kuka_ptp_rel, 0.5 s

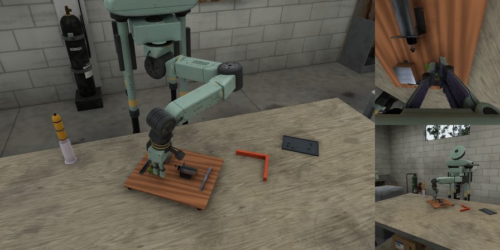R joints -42 96 92 106 75 89 -114, 665 -107 58, -17 -4 -98, 76 -65 -10, 6. Torso joints 620. Base. Camera 1392 -207 779, -78 22 -58, 28 96 -1

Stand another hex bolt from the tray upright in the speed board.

PTP_REL {A1 -1.14, A2 -0.60, A3 0.14, A4 1.48, A5 1.18, A6 -1.48, A7 0.37}
GRIP(0.3)
